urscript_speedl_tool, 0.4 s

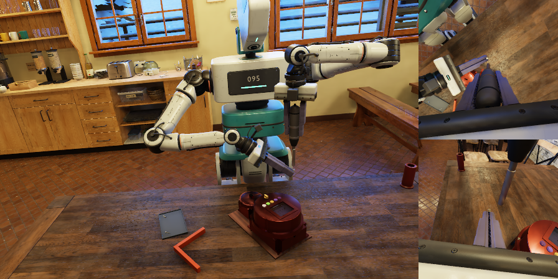R 253 567 923, 80 55 -24, -29 0 -96, 2. L 259 392 904, -1 100 -1, 88 0 -48, 36. Base. Camera 718, -4 40 92, 100 10 0

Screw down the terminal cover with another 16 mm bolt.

speedl(in_tool([0.000, 0.000, 0.000, 0.00, 0.00, 0.00]), a=5) # right
rq_move(255) # right
speedl(in_tool([0.015, -0.002, 0.021, 0.00, 0.00, 0.00]), a=5) # left
rq_move(255) # left
set_base([0.000, 0.000, 0.000])
